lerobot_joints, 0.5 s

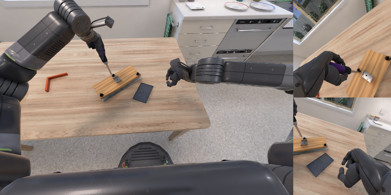R joints 100 58 -99 133 50 -62 99, 437 -129 172, 5 38 -93, 100 -8 2, 1, tips 17 35 106, 18 59 107, 7 43 74, -10 40 66, -21 39 60. L joints 87 38 -65 93 53 -92 55, 593 202 233, -3 2 -100, -99 -17 3, 23, tips 16 -28 123, 23 -67 125, 6 -67 124, -10 -43 56, -22 -42 51. Torso joints 243. Base. Head -3 53. Camera 108 -5 557, 53 -4 -85, -6 -100 1
{"right_j1.pos": 100.2, "right_j2.pos": 58.4, "right_j3.pos": -99.2, "right_j4.pos": 133.4, "right_j5.pos": 50.1, "right_j6.pos": -61.8, "right_j7.pos": 98.8, "right_grip.pos": 1, "right_thumb_x.pos": 17.4, "right_thumb_y.pos": 35.3, "right_thumb_z.pos": 106.2, "right_index_x.pos": 18.3, "right_index_y.pos": 58.7, "right_index_z.pos": 107.3, "right_middle_x.pos": 6.6, "right_middle_y.pos": 43.3, "right_middle_z.pos": 74.0, "right_ring_x.pos": -9.9, "right_ring_y.pos": 40.3, "right_ring_z.pos": 65.9, "right_little_x.pos": -20.8, "right_little_y.pos": 39.2, "right_little_z.pos": 59.5, "left_j1.pos": 87.1, "left_j2.pos": 38.1, "left_j3.pos": -65.4, "left_j4.pos": 92.8, "left_j5.pos": 53.4, "left_j6.pos": -91.7, "left_j7.pos": 55.4, "left_grip.pos": 24, "left_thumb_x.pos": 16.3, "left_thumb_y.pos": -28.3, "left_thumb_z.pos": 123.4, "left_index_x.pos": 23.0, "left_index_y.pos": -66.5, "left_index_z.pos": 124.8, "left_middle_x.pos": 6.3, "left_middle_y.pos": -66.7, "left_middle_z.pos": 123.7, "left_ring_x.pos": -10.0, "left_ring_y.pos": -42.7, "left_ring_z.pos": 56.3, "left_little_x.pos": -21.8, "left_little_y.pos": -41.9, "left_little_z.pos": 51.0, "t1.pos": 243.2, "forward.pos": 0.0, "left.pos": 0.0, "turn_left.pos": 0.0, "pan.pos": -3.4, "tilt.pos": 52.8}

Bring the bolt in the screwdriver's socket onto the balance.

{"right_j1.pos": 100.2, "right_j2.pos": 58.4, "right_j3.pos": -99.2, "right_j4.pos": 133.4, "right_j5.pos": 50.0, "right_j6.pos": -61.9, "right_j7.pos": 98.9, "right_grip.pos": 1, "right_thumb_x.pos": 17.5, "right_thumb_y.pos": 35.2, "right_thumb_z.pos": 106.2, "right_index_x.pos": 18.3, "right_index_y.pos": 58.8, "right_index_z.pos": 107.3, "right_middle_x.pos": 6.6, "right_middle_y.pos": 43.3, "right_middle_z.pos": 74.1, "right_ring_x.pos": -9.9, "right_ring_y.pos": 40.3, "right_ring_z.pos": 66.0, "right_little_x.pos": -20.7, "right_little_y.pos": 39.2, "right_little_z.pos": 59.6, "left_j1.pos": 87.2, "left_j2.pos": 38.1, "left_j3.pos": -65.4, "left_j4.pos": 92.8, "left_j5.pos": 53.5, "left_j6.pos": -91.8, "left_j7.pos": 55.4, "left_grip.pos": 9, "left_thumb_x.pos": 16.3, "left_thumb_y.pos": -48.0, "left_thumb_z.pos": 117.2, "left_index_x.pos": 22.0, "left_index_y.pos": -58.0, "left_index_z.pos": 122.4, "left_middle_x.pos": 6.3, "left_middle_y.pos": -57.7, "left_middle_z.pos": 119.9, "left_ring_x.pos": -9.8, "left_ring_y.pos": -42.2, "left_ring_z.pos": 56.2, "left_little_x.pos": -21.4, "left_little_y.pos": -41.6, "left_little_z.pos": 51.2, "t1.pos": 243.3, "forward.pos": 0.1, "left.pos": 0.1, "turn_left.pos": 0.0, "pan.pos": -3.4, "tilt.pos": 52.9}
